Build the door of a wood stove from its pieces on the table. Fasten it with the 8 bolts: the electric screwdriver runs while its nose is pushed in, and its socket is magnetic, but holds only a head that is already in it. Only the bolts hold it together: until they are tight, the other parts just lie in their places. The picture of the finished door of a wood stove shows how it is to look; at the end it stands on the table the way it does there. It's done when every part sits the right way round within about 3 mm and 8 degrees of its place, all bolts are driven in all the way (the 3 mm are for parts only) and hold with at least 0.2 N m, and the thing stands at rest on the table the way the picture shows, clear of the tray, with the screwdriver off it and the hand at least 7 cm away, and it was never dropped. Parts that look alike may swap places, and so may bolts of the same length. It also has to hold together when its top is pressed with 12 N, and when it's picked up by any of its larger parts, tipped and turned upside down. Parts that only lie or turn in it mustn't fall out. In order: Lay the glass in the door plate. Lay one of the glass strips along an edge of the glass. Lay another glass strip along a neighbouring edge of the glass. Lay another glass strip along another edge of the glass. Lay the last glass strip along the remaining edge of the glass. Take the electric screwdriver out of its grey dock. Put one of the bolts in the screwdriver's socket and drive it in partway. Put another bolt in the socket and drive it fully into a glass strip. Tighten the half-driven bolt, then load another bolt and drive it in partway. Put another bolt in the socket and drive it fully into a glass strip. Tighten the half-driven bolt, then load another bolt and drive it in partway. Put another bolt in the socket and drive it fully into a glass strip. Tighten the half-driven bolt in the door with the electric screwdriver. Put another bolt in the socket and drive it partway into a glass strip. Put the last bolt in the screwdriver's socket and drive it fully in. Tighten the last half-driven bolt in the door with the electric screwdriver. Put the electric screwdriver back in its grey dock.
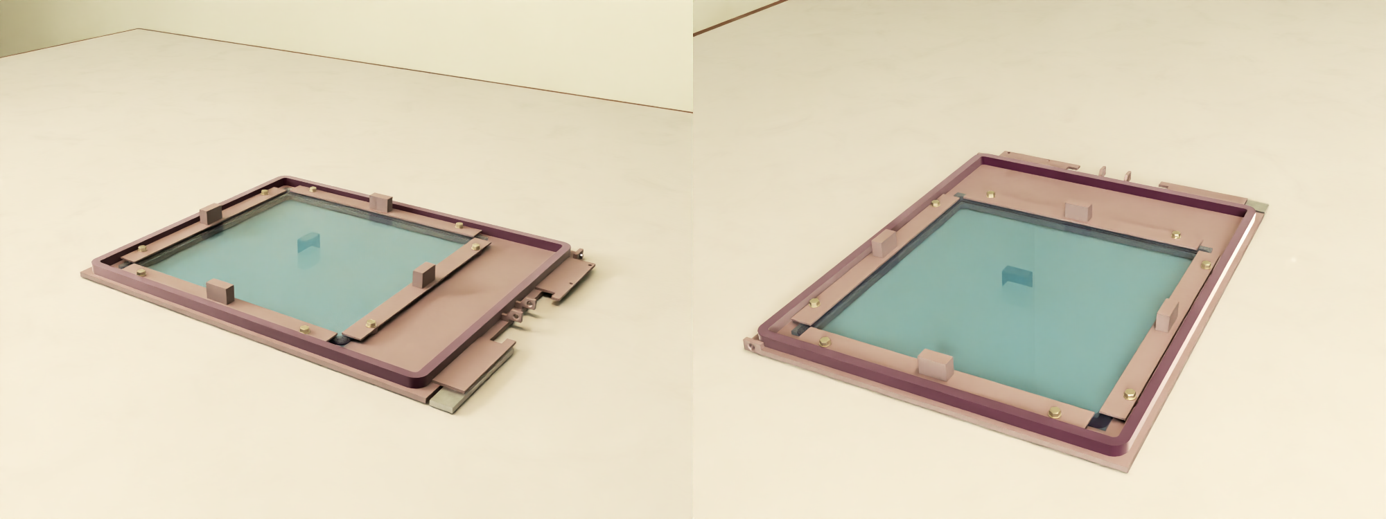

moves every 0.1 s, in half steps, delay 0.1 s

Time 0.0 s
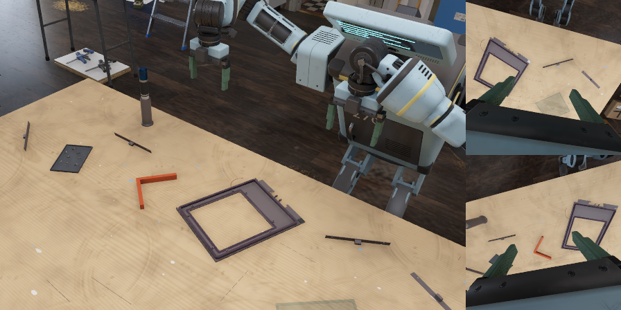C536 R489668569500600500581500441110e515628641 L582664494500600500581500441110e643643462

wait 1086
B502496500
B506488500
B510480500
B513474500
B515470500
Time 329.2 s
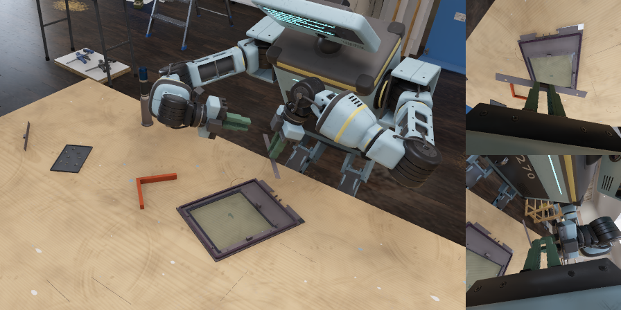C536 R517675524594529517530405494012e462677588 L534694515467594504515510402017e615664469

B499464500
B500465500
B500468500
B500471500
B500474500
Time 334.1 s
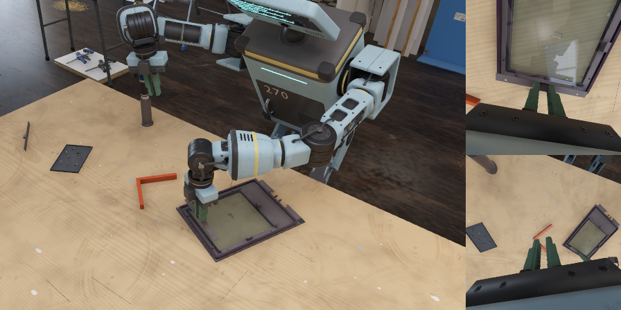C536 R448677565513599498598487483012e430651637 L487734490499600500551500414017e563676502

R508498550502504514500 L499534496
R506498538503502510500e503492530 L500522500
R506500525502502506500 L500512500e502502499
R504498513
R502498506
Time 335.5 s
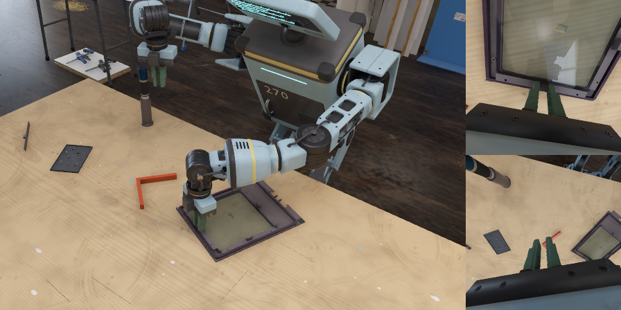C536 R450677579500600499598500480012e430649649 L486742488500600500552500415017e561680504

hold
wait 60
L500502500
L502504499
L504506499
L503506497498498501500
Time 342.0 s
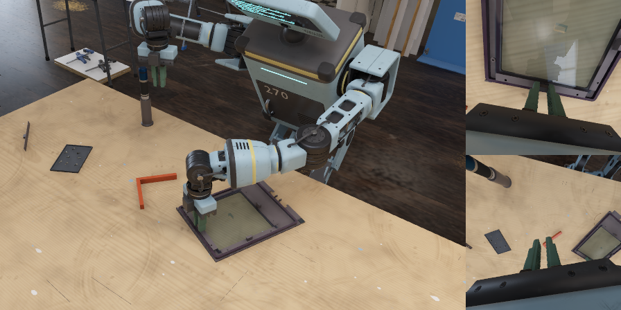C536 R450677579500600500598500480012e430649648 L486742488500600500552500415017e561680504

L501504497
L502504499
hold
L500502500
L499502498
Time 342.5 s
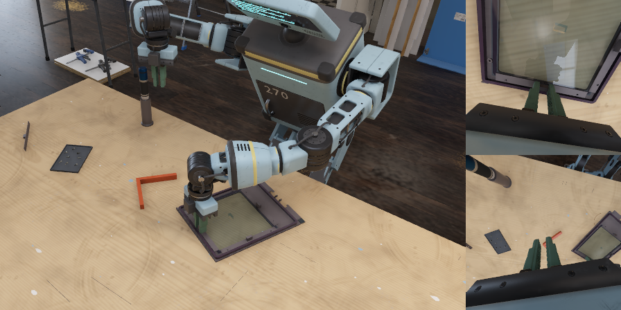C536 R450677579500600500598500480012e430649648 L487744488500600499553499415017e562681504

hold
hold
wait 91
L500500500500500500515
L500500500500500500512
hold
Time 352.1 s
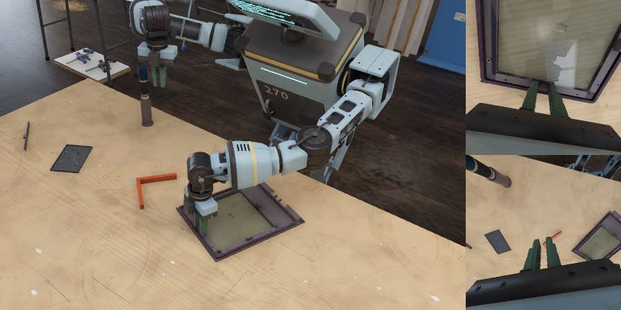C536 R450677579500600500598500480012e430649648 L487744488500600499553499415029e562681504

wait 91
L500498500
L500480500
L500462500
L502454499
L503456501
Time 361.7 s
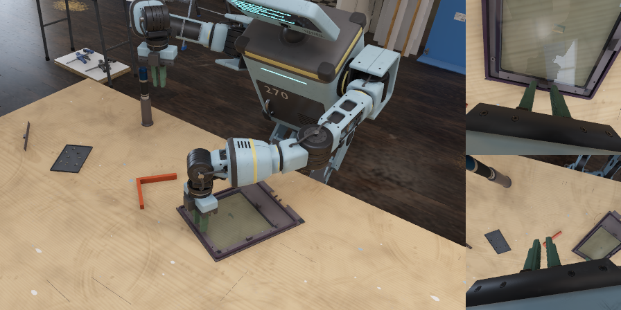C536 R450677579500600500598500480012e430649648 L486740488500600499553499415029e562679503

L500464500
L498478501
L501490502
hold
L500500500
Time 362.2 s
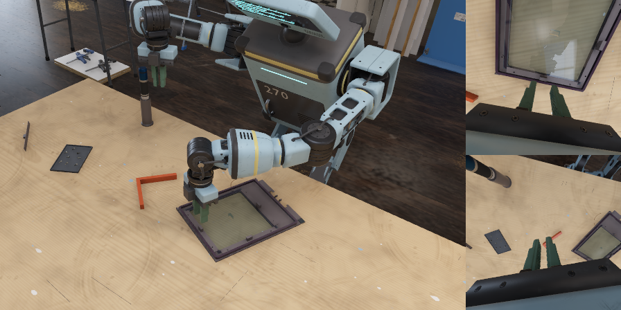C536 R450677579500600500598500480012e430649648 L487732488500600499553499415029e563675502

hold
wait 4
B500499500
B500496500
B500492500
B500488500
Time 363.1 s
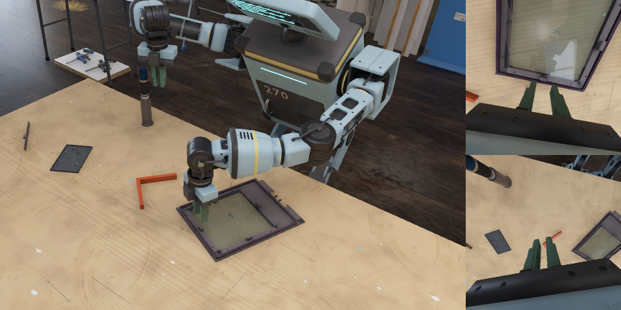C536 R450677579499600500598500480012e430649649 L487732488500600499553499415029e562675503

B500485500
B500481500
B500478500
B500475500
B500473500
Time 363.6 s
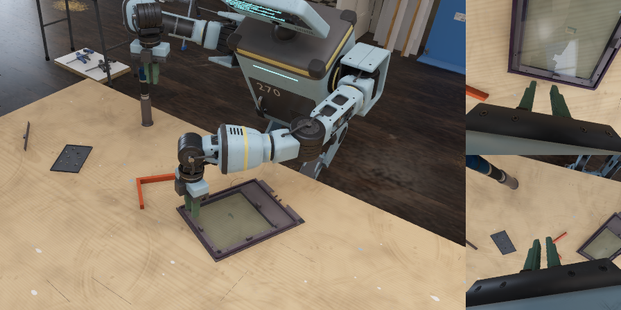C536 R444677584499600500598501480012e423649654 L480732493500600499553499415029e555675508

B500470500
B500467500
B500465500
B500464500
B500463500
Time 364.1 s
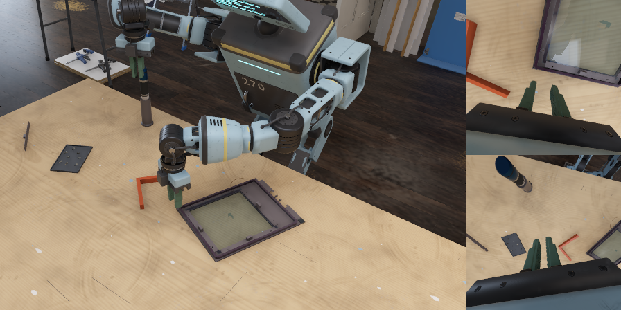C536 R429677594499600500598500480012e409649664 L466732504500600499553499415029e542675518

B500462500
B500461500
B500461499
B500461499
B500462500
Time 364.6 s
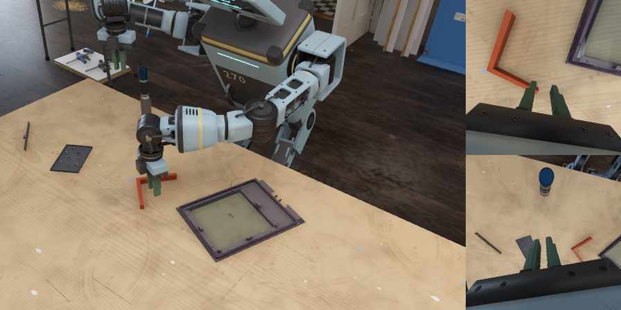C536 R414677605500600500598500480012e393649676 L451732515500600499553499415029e525675530

B500462500
B500463500
B500465500
B500468500
B500470500
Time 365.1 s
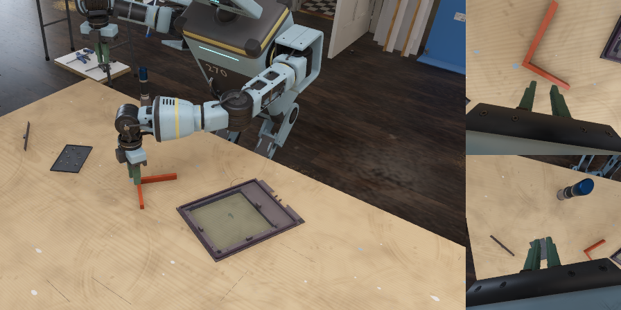C536 R396677619500600500598500480012e377649688 L433732528500600499553499415029e509675542

B500472500
B500474500
B500477500
B500481500
B500484500
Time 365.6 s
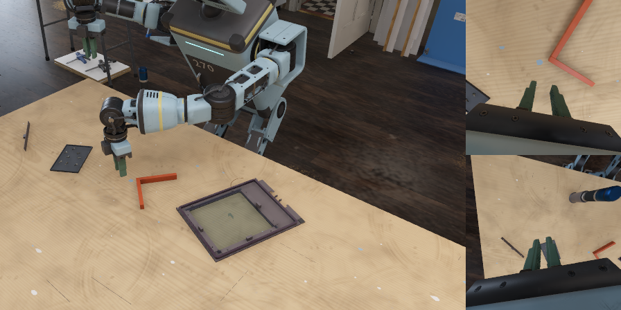C536 R384677628500600500598500480012e365649697 L421732537500600499553499415029e497675551

B500488500
B500491500
hold
hold
hold
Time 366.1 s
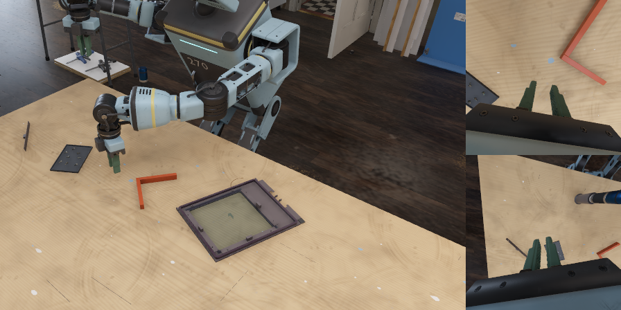C536 R379677631500600500598500480012e360649701 L416732540500600499553499415029e492675554

hold
hold
hold
hold
hold
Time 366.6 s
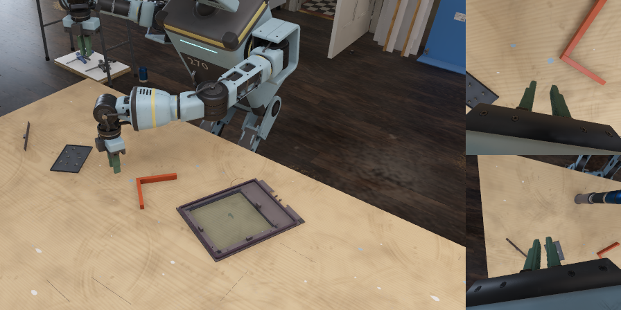C536 R380677631500600500598500480012e360649701 L416732540500600499553499415029e492675554

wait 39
R498502501500500500504
R486512496500496500500
R470528491500494500500
R451544486500490500500
R436556483500486500500
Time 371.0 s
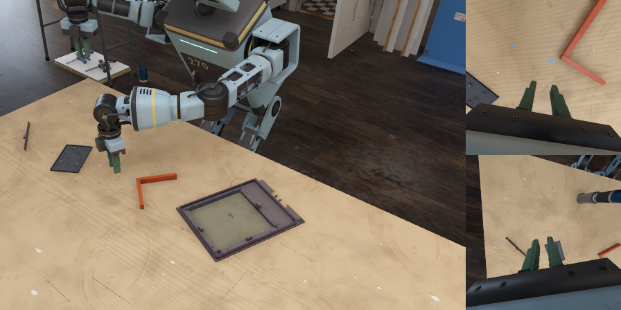C536 R377680630500600500598500482016e360651701 L416732540500600499553499415029e492675554

R427564481500484500500
R422566481500484500500
R422568481498484501500
R424568478498484501500
R424568478500482500500e498516482
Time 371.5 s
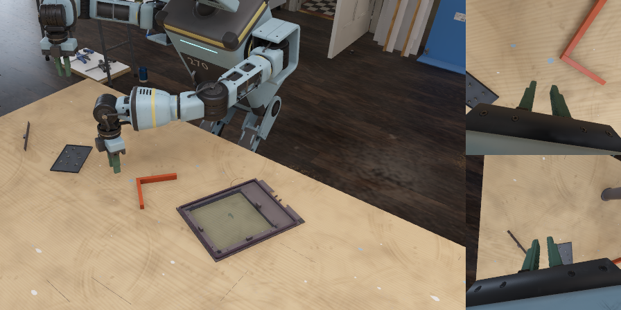C536 R360694626500600500600500495016e359658700 L416732540500600499553499415029e492675554

R422570479501482502500
R421570477499484503500
R420570479498484501500
R422566479498482501500
R424566480499484503500
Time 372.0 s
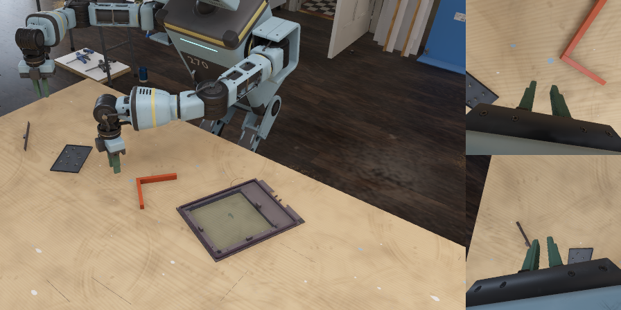C536 R336715619501600500599499512016e359664693 L416732540500600499553499415029e492675555

R433560481499486503500
R445554484500488500500
R460548487500492500500
R476546491499494503500
R488534495
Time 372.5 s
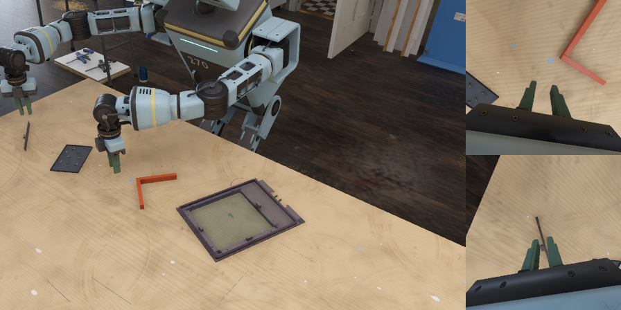C536 R320731615501600500597499524016e360670681 L416732540500600499553499415029e492675555

R496524499e499504496
R499512498
hold
hold
hold
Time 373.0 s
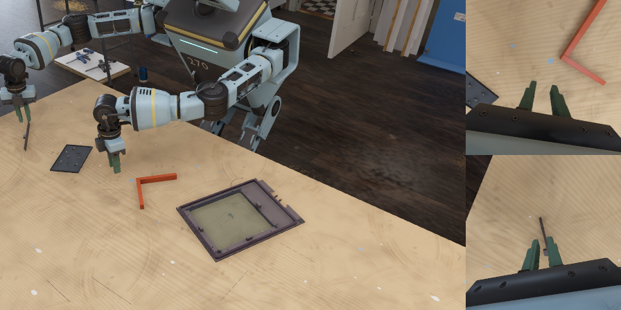C536 R319737615500600500597500525016e360672679 L416732540500600499553499415029e492675554

hold
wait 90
R502510499
R508526498
R509534495
R505528496
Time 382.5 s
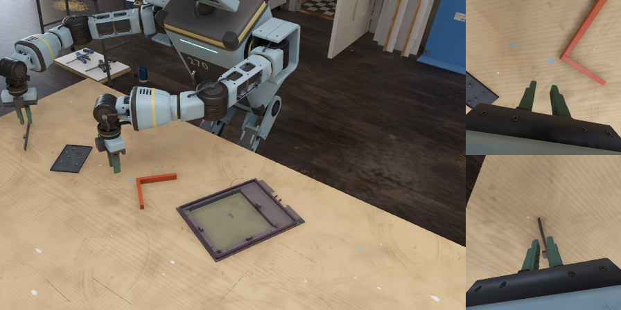C536 R320740614500600500597500525016e360673679 L416732540500600499553499415029e492675554

R501522497
R502518499
R502512499
R500506500
hold
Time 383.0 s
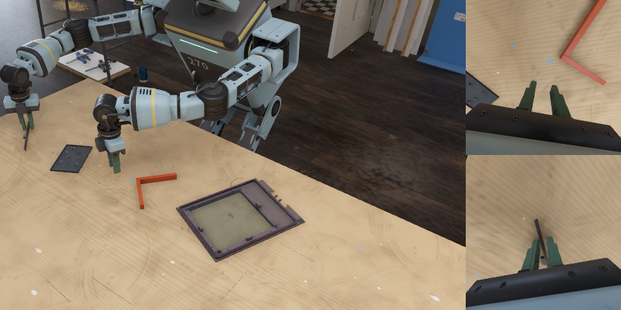C536 R320745614500600500597500525016e361676678 L416732540500600499553499415029e492675554

R500500500500500500484
hold
hold
hold
hold
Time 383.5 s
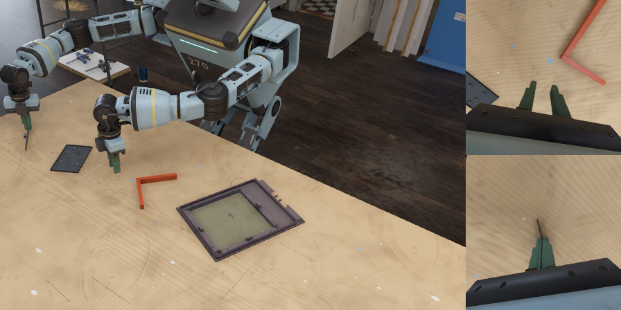C536 R320745614500600500597500525000e361676678 L416732540500600499553499415029e492675554

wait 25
L500500500500500500504
R500482500 L503494501499504503500
R504458499 L506486505498510507500
R517434495498492501500 L511476507497516511500
R536422487497482503500 L515470508497520516500
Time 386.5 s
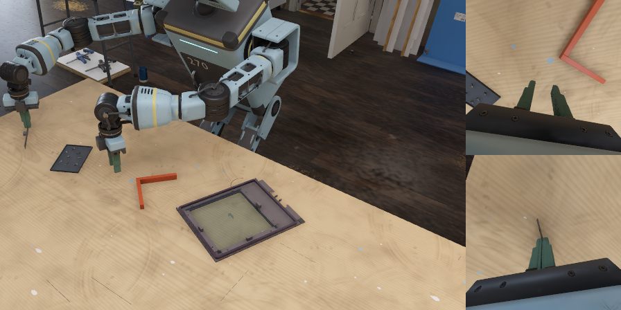C536 R320741614500600500597500525000e361674679 L417731541498600498550499413033e494675553

R557428480495470506500e492464528 L518462511496524520500
R577442471494460506500 L519456515495530525503
R588452468492454507500 L523446518498536528500
R590452467490454507500 L526440521500540532494
R592452467489454506500 L529436524502542533500e581496472
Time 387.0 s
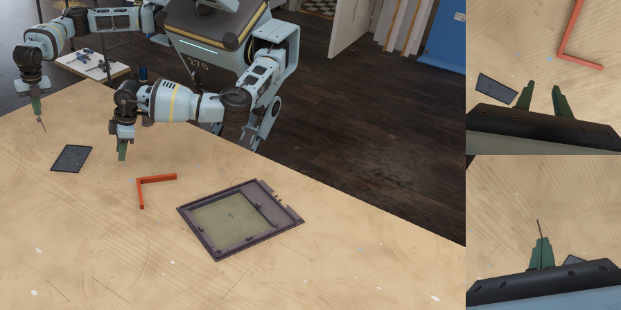C536 R337724608495600494585507552000e359667686 L421719544477597497526503403036e511674543

R594454466490452503500 L531434526504544532500
R594454466488452502500 L531432526508544533500
R594456466488454502500e501484491 L531434526510544532500
R594454466488454502500 L532430528515544533500
R597454467489452499500 L535430531516544531500
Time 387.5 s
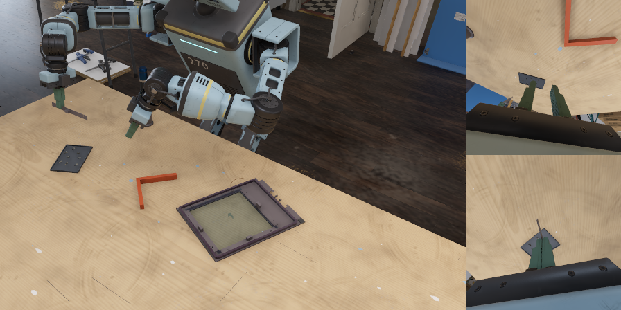C536 R362711599496598481554518582000e359663686 L430702551451585516484509402030e531675538

R597454467489452499500 L535434531518544530500
R595452468489454497500e505484469 L533432531519542527500
R597452467488454495500 L534436527520540523500e515512500
R597454467488454495500 L534440527521538521500
R597450469488452495500 L531442524521534519500
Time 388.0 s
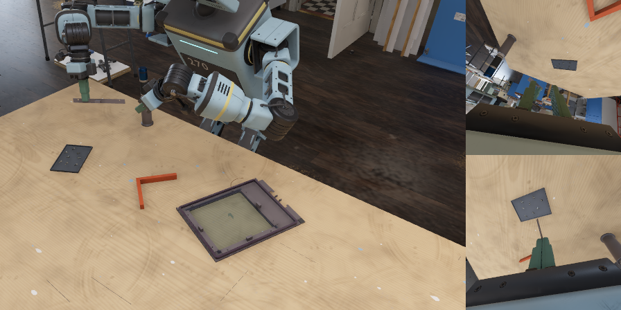C536 R386700591506596472519526595000e360659678 L438685559443567547448514416030e540679537

R598454471490452495500 L528454523519532515500
R593454470489456493500 L524458522519528513500
R588458472489458493500e518488450 L519464526518526511500
R579464477491462492500 L509478529513520507500e484508503
R570466482494468494500 L498492534509514503500
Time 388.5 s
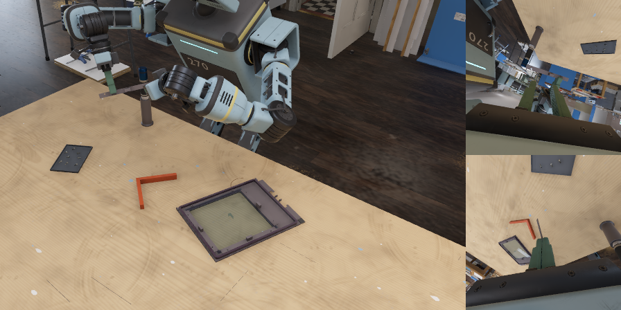C536 R414686582525592469476537590000e365656665 L446670566453546575422517440030e538682538

R554470485494476495500 L491500532
R543484489498480494500 L489516526503502501500
R531484490499486496500 L491510519
R520490496497490499500 L493508513500500500500
R510494499497494499500 L496504508
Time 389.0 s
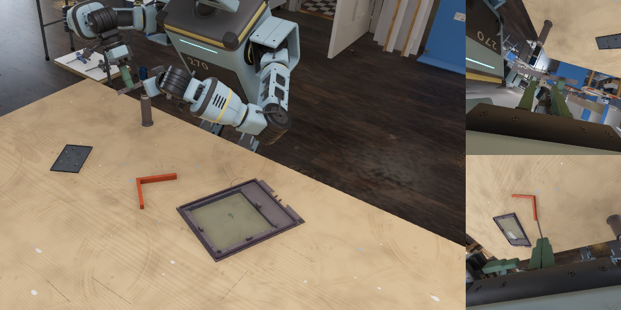C536 R427680579535589472459542581000e369654656 L445670573457542580417518446030e535684539

R504498499
hold
hold
hold
hold
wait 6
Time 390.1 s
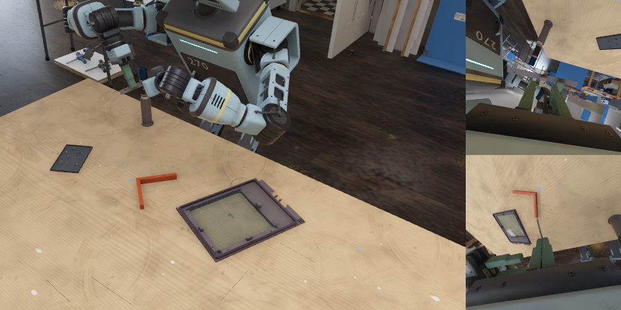C536 R429679578537589473457543579000e369654655 L444671574457542580418518446030e535685539

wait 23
L499502503
L492508515
L486514530501498502500
L483516533
L486514528e496506501
L488512523
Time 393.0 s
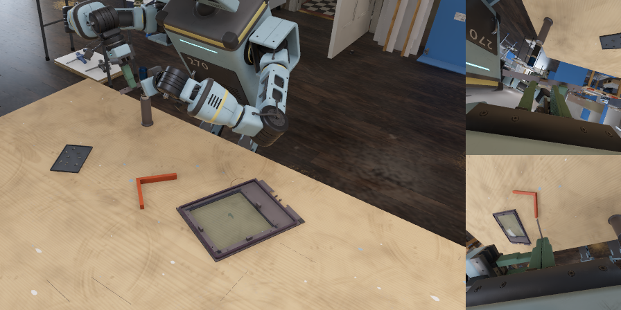C536 R429679578537589473457543579000e369654655 L441674580456542580418517446030e534687540

L491508518
L493506513
L495506510
L496504508
hold
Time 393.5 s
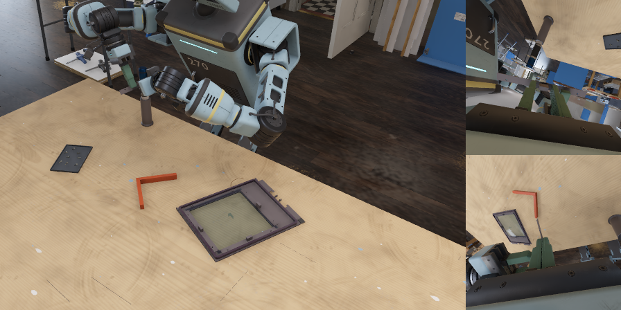C536 R429679578537589472457543579000e369654655 L439676584456542580418517445030e533688540

hold
L502500499500498500470
hold
L499500498500500500500
hold
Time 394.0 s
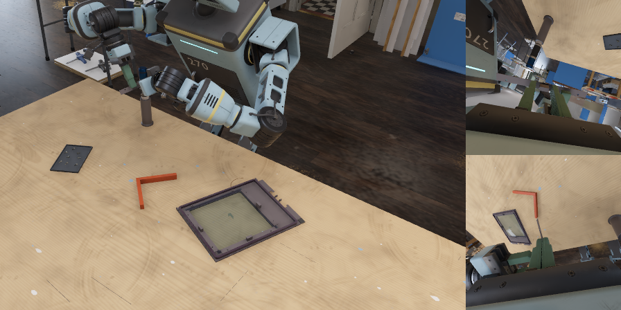C536 R429679578537589473457543579000e369654655 L439676584455542579418517445030e533688540

hold
hold
hold
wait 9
R500500500500500500514
R500500500500500500512
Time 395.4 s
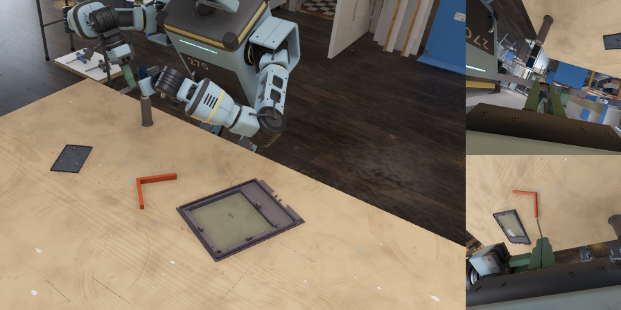C536 R429679578537589472457543579000e369654655 L439676584456542579418517445017e532688540

hold
hold
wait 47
R497492503
R488474510
R475464521503500501500
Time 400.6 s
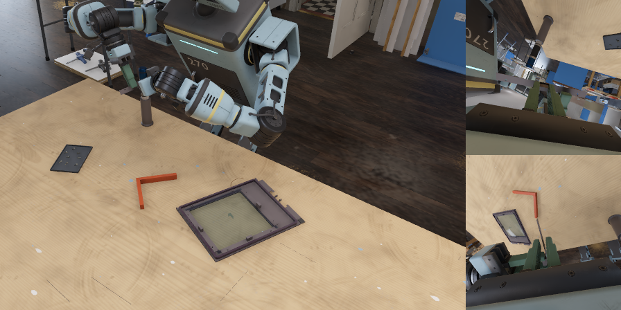C536 R429678578537589473457543579012e369654655 L439676584455542579418517445017e532688540

R456470535504502505500 L501500502
R444494547507502510500
R440532555511502513500
R440564557514502517500e476516552 L504498492
R438578557514502517500 L514492477
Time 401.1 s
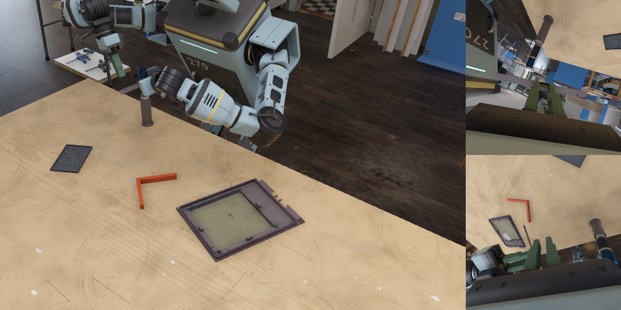C536 R417676588531592476455536582012e365653664 L439676584455542579418517445017e533688540

R440580557514500517500 L525498461495502497500
R440580557514500517500 L539522450485502492500
R440576555514502517500e487520550 L549546443475504487500
R440574555514502517500 L557562440470504484500
R443572552514502517500 L558568439467504483500e542480495
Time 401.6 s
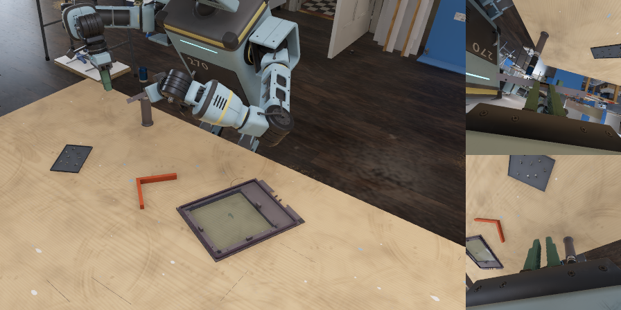C536 R401697603516598488452518586012e360659678 L447680573459552575418516445017e539685539

R450566547511502515500 L559568441467506481500
R458556541511502513500 L558568439467506481500
R464544532509502510500 L560570439465506484500
R472532524507500508500 L562568436465504484500
R482522516 L562566436465504484500
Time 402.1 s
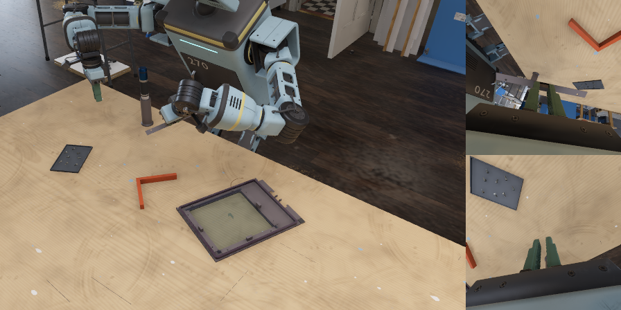C536 R388713615503600498452503588012e359665688 L463699557472577557418512444017e550682538

R490514509503500503500 L561566434465506484500e539490502
L561566434465506484500
L560564433464504484500
R500500500 L561564434464504486500
L560560437467504488500
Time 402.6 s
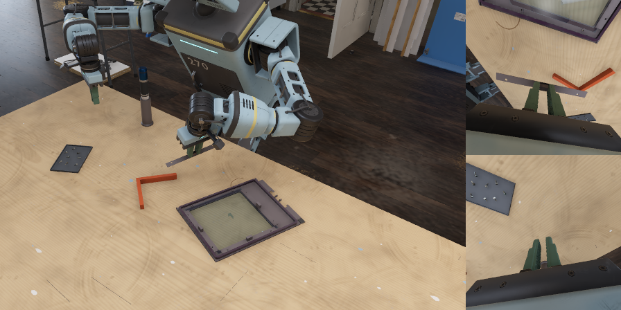C536 R385716618500600500452500588012e359666690 L480717539487595530417506445017e560681539

L553556441470504486500
L545552450473504488500
L535550459479504492500
L525548473484502495500
L514546485e510506505
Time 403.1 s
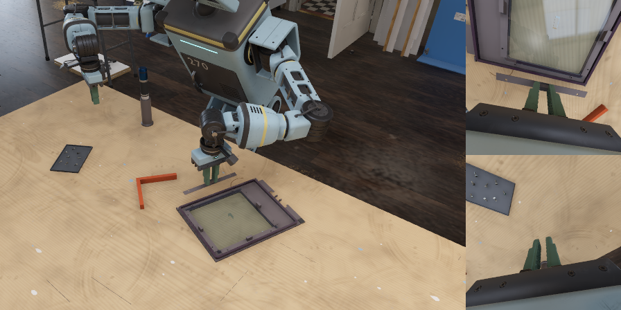C536 R385717618500600500452500588012e359666690 L492731526498600506415501447017e568683542

L505540494496500499500
L502530499
L501520502
L500508500
hold
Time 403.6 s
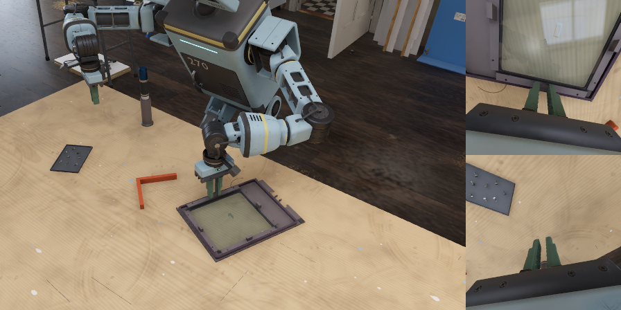C536 R385717618500600500452500588012e359666690 L495741523500600500415500448017e570685543

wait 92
L500502500
L500504500
L498504501
L498504501
L500504500
